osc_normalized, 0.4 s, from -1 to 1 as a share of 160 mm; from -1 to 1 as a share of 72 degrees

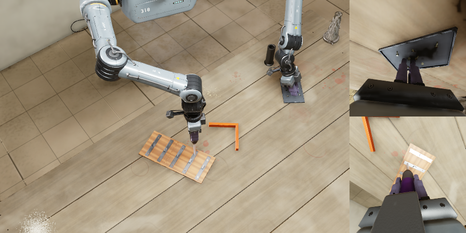R 489 -14 174, 0 0 -100, 99 -17 0, 33. L 324 532 20, 29 27 -92, -68 73 0, 10. Base. Camera 1356 -250 1563, -57 11 -81, 28 96 -7

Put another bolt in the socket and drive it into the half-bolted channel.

[0.002, -0.001, 0.000, 0.000, 0.000, 0.000, 1.00, 0.000, 0.000, 0.000, 0.000, 0.000, 0.000, 0.98, 0.000, 0.000, 0.000]
